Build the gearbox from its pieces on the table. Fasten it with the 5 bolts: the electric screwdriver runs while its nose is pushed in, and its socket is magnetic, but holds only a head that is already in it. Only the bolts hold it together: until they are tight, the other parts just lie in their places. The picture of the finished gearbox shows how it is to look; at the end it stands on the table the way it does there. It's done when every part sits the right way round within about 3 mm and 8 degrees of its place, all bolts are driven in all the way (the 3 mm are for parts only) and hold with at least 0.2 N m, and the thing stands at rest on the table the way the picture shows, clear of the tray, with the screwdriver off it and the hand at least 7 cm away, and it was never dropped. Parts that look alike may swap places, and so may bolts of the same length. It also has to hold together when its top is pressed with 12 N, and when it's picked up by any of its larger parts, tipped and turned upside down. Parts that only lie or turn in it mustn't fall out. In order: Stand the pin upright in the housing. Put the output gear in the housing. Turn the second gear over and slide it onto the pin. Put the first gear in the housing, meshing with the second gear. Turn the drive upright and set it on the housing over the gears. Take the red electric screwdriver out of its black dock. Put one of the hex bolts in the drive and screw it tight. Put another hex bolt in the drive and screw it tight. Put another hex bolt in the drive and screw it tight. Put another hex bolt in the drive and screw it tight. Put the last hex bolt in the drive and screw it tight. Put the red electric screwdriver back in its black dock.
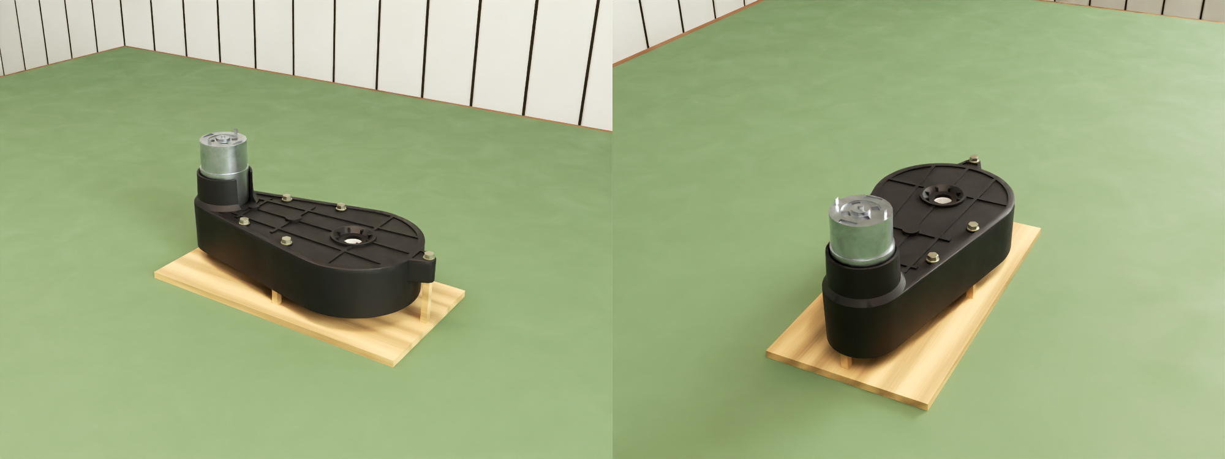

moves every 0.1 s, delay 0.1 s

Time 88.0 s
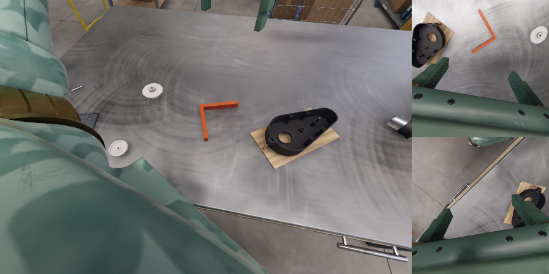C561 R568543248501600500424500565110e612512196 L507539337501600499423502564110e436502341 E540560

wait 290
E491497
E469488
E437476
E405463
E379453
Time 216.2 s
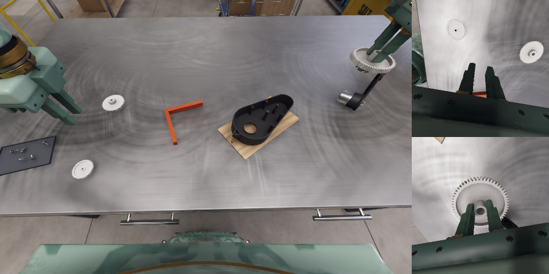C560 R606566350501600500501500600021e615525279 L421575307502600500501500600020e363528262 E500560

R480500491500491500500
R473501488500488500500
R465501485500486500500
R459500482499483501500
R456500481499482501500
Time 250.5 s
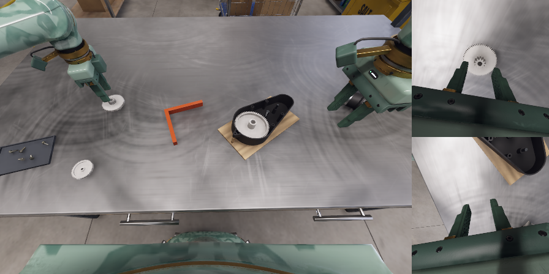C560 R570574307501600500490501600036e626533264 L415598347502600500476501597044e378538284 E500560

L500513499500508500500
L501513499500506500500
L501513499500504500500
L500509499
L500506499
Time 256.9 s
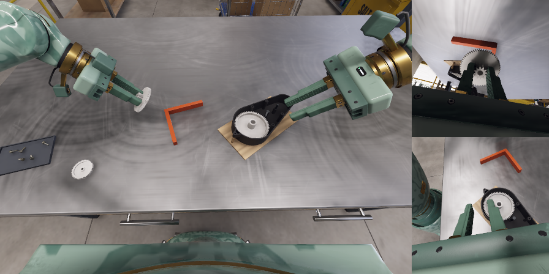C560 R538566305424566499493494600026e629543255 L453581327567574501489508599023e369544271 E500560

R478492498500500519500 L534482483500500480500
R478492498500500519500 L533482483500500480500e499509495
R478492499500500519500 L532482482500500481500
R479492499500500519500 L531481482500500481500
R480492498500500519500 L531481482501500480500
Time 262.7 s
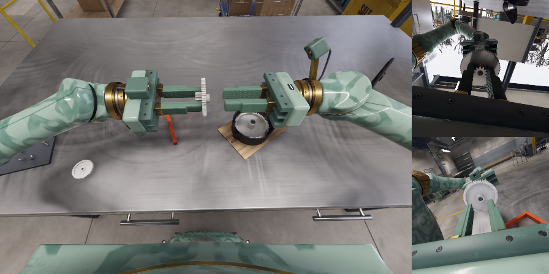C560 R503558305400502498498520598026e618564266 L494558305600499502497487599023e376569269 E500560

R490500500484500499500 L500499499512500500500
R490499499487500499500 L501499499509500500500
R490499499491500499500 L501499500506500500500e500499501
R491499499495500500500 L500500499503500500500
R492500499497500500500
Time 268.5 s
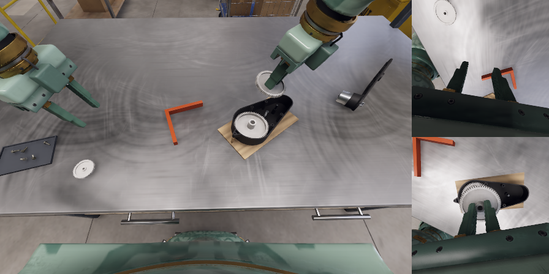C560 R534567324487598514575501566015e607510283 L428574308519598500528495596044e363538262 E500560

R511523503501506483500e478490513 L484502499500501512500
R510523502501505485500 L488502500500500509500
R508521501501504487500 L492501500499500506500
R506520501501504490500
R504520500500503493500
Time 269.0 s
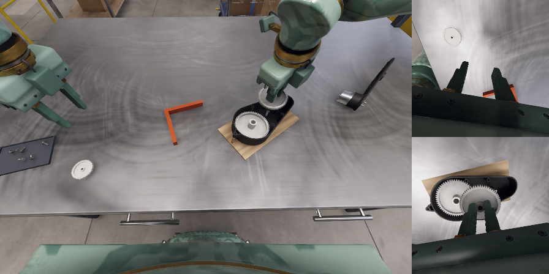C560 R539579325516598515579478558015e596505290 L421574307502600499529501596044e364535264 E500560

R502517500 L500500499
R501513500500500499500
R500510500
R500506500
R500503499
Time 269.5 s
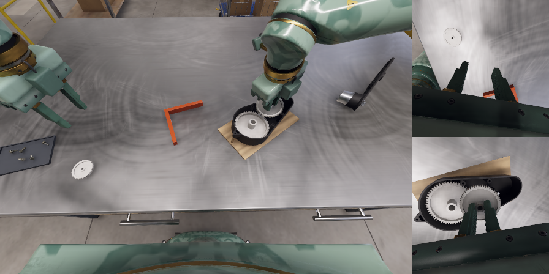C560 R540587326521597514579475556015e592509294 L421575307502600498529501596044e364535264 E500560

hold
hold
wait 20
R501500500
R501502499500499499500
R501503499
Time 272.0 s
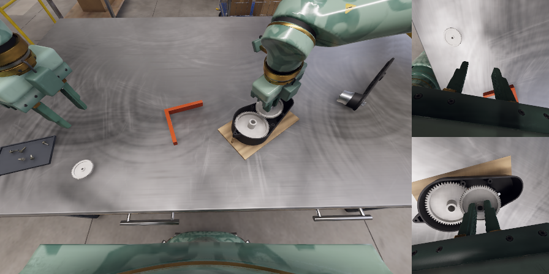C560 R540588326521597514578475557015e592509294 L421575307502600498529501596044e364535264 E500560

R500503499500498500500
R500503499
R500502499500499500500
hold
R501500500
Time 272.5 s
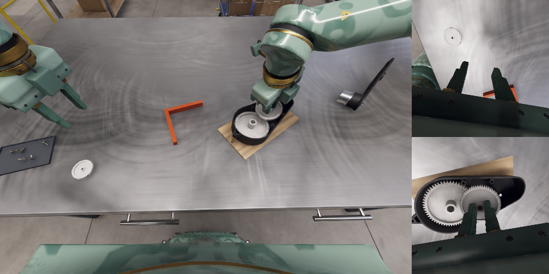C560 R540589326521597515577474559015e592510294 L421575307502600498529501596044e364535264 E500560

hold
R501500500500500501500
R501500501497500505500
R502500501494500509500
R503500501492500511500
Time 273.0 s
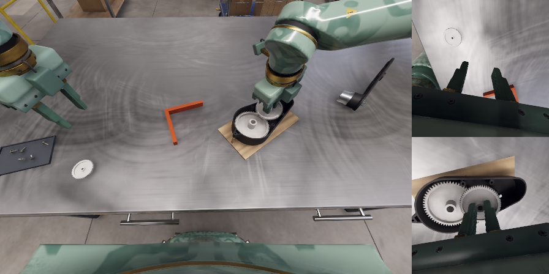C560 R541590326516598512578480559015e594511293 L421575307502600498529501596044e364535264 E500560

R502500501492500511500
R501501501493500509500
R500502501495500507500
R500502500498500504500
R500503498500500501500
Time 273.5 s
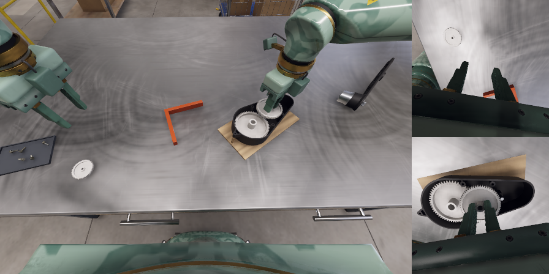C560 R541590327499600499580501561015e601517290 L421575307502600498529501596044e364535264 E500560

R500504498501500498500
R500504499502500497500
R499502499
hold
hold
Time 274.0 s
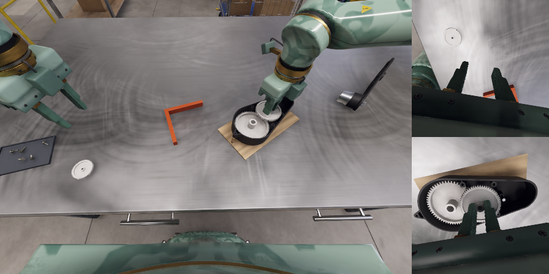C560 R541592326502600501579498561015e601517291 L421575307502600498529501596044e364535264 E500560

hold
hold
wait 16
R501500499
R501501499
R500501500
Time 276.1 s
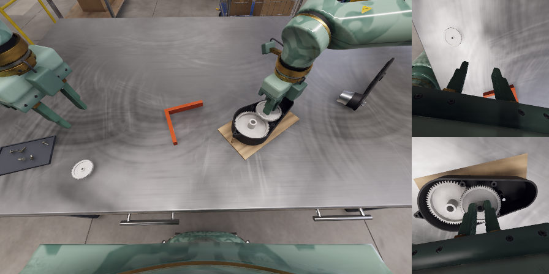C560 R541592326502600501579498561015e601517291 L421575307502600498529501596044e364535264 E500560

R500501500500501500500
R500502499
R500502499
R501501500500500501500
R502501501499500502500
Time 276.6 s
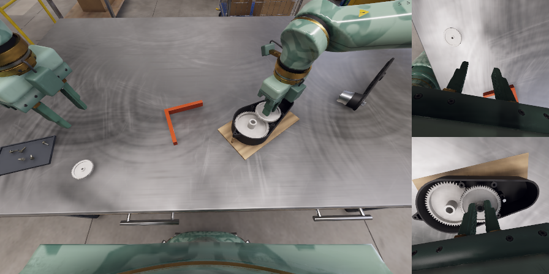C560 R541594326502600501580498560015e601518291 L421575307502600498529501596044e364535264 E500560

hold
R501501500
R500502500
R500503500
R500503499
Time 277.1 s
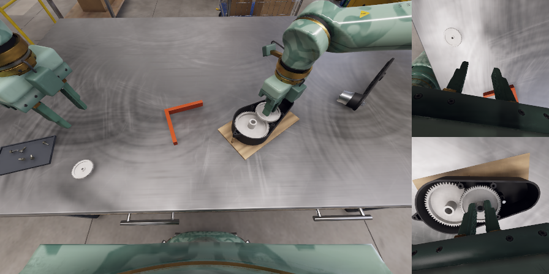C560 R541594327500600500580500560015e601519291 L421575307502600498529501596044e364535265 E500560

R499503499
R499503500500501500500
R500503500
R500502500500501500500
R500501499
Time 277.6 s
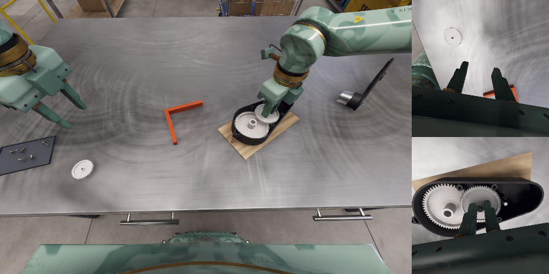C560 R541596327500600500581500559015e601520292 L421575307502600498529501596044e364535264 E500560

hold
R500500500
hold
hold
R500500500501500500514
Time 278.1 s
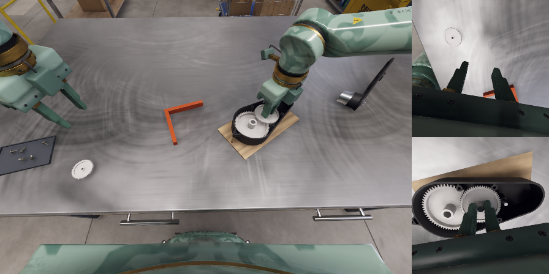C560 R541597327500600500581500559015e601520292 L421575307502600498529501596044e364535265 E500560

R500500500501500500508
hold
hold
R500499499
R500496499
R499492499
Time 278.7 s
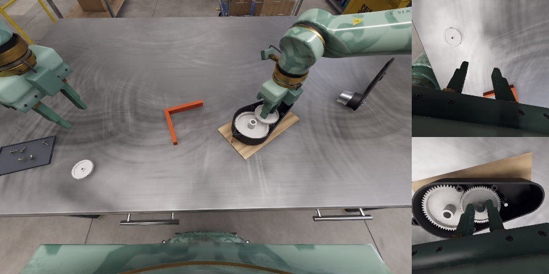C560 R541597327500600500581500559023e601520292 L421575307502600498529501596044e364535264 E500560

R500487499
R500484499
R500483500
R500484500
R501486500
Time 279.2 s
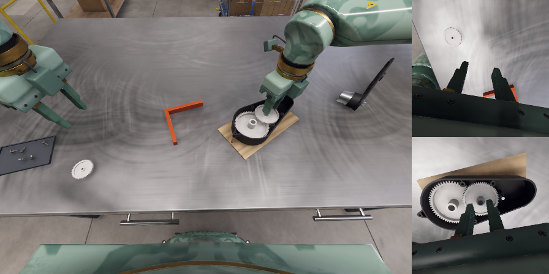C560 R541590327500600501581500559023e601517290 L421575307502600498529501596044e364535265 E500560

R500489499
R500494500
hold
hold
hold
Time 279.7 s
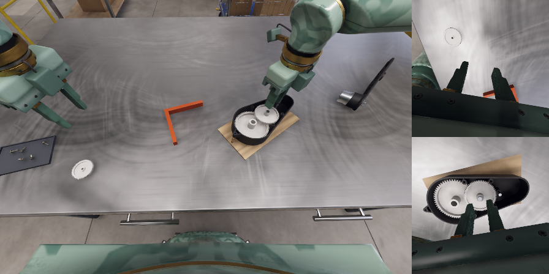C560 R541586327500600501581500559023e602515289 L421575307502600498529501596044e364535264 E500560

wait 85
R500499499
R500496498 L500496499501500500500
R500488498 L500489499e500488497
R500480499 L500481498e502478495
R500474498e499485493 L500474498e503472494
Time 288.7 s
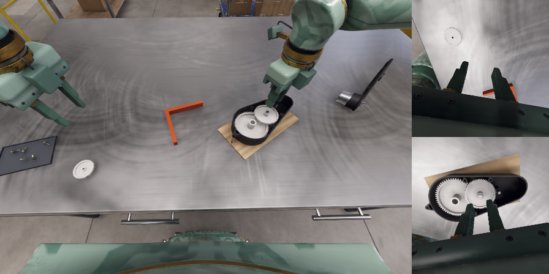C560 R541584328500600501581500559023e602515290 L421573308502600499529500596044e364535265 E500560

R500472498e500486493 L500472498e504470494
R501471500e498480492 L500471500e504469494
R500472501e497478492 L500472500e504470494
R499476500e497481494 L500476500e505474495
R500483500 L500482500e504480496
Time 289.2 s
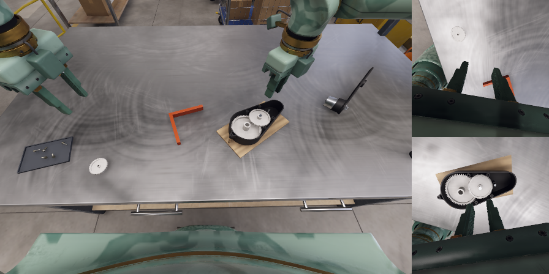C560 R541582334500600500581500559023e600518293 L421571315502600499529500596044e366532269 E500560

R500491501e499495497 L500490501
R500498500 L500497501
hold
hold
L500498500500500500500
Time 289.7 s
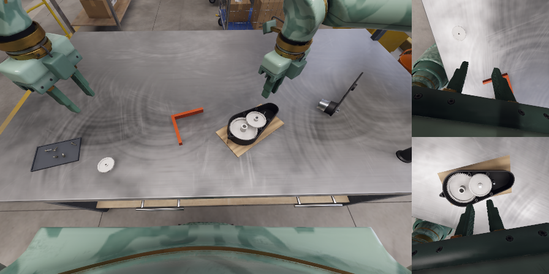C560 R541587338500600500581500559023e599522295 L421575319502600499529500596044e367533271 E500560

hold
B500501500
B500506500
B500515501
B499525501
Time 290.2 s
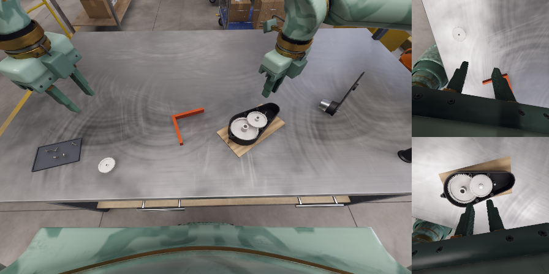C560 R541586338500600500581500559023e600522295 L421575319502600499529501596044e367533272 E500560

B499533501
B499540502
B499547502
B499552502
B499555502
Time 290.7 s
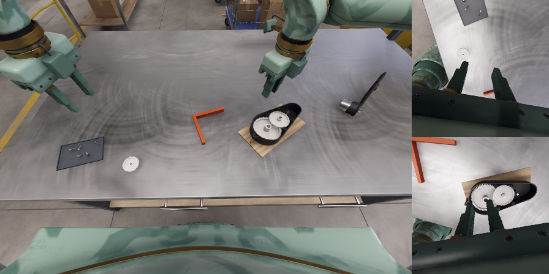C560 R541586338500600500581500559023e602522295 L421575319502600499529500596044e369533272 E500560

B499556502
B499556502
B499554502
B499550502
B499545502
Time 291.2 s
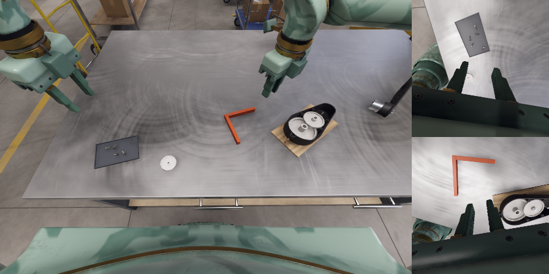C560 R541586338500600500581500559023e603522295 L421575319502600499529500596044e370533272 E500560

B500538502
B500530501
B500522501
B500512501
hold
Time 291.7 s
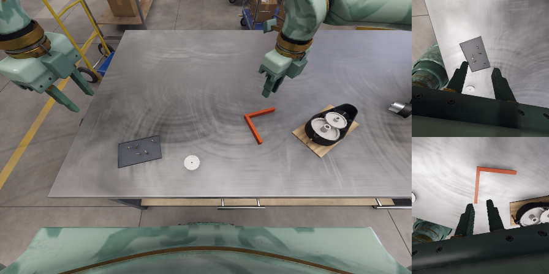C560 R541586338500600501581499559023e601522295 L421575319502600499529500596044e368533272 E500560

hold
hold
hold
hold
hold
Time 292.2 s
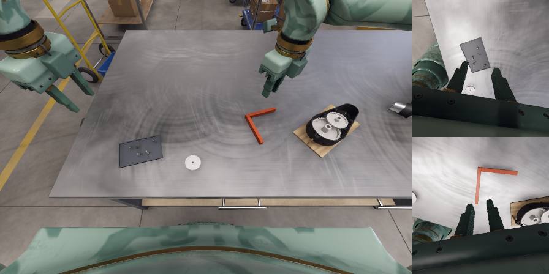C560 R541586338500600501581500559023e600522295 L421575319502600499529500596044e367533272 E500560

hold
hold
hold
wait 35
R498500498500502500500
R495502496500504500500
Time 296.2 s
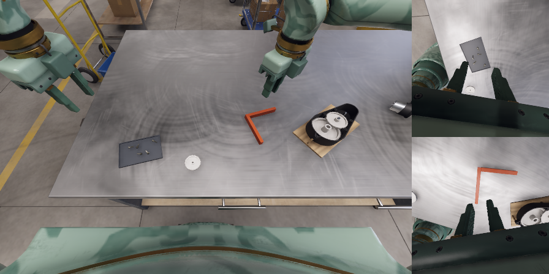C560 R541586338500600501581500558023e600522295 L421575319502600499529500596044e367533272 E500560

R491504494500507500500
R488506492500511500500
R485507489500514500500
R482508487500516501500
R480509487500517501500
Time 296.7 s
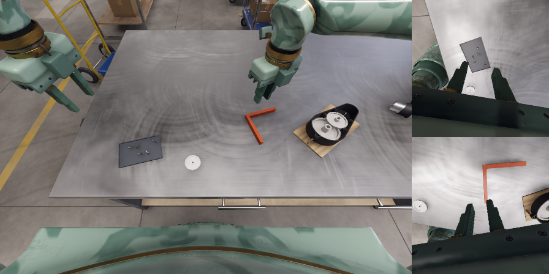C560 R535589334500600501591500541023e597524297 L421575319502600499529500596044e367533272 E500560

R480510487500518500500
R479510487500518500500
R479510486500518500500
R480509486500518501500
R481509486500518501500
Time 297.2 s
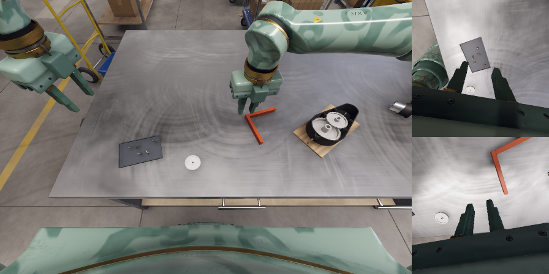C560 R523595327500600500600500508023e591529302 L421575319502600499529500596044e367533272 E500560

R481509486500518500500
R480509485500518500500
R479509485500518501500
R479509486500518501500
R479509485499518500500
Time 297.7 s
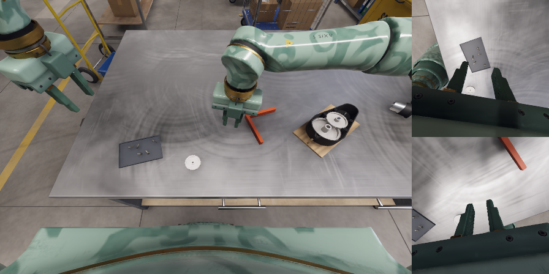C560 R512600319499600501596501473023e584535305 L421575319502600499529500596044e367533272 E500560

R479509485499518500500
R480509486500518500500
R481509487500518500540
R480509487500518501540
R479509486500518501540
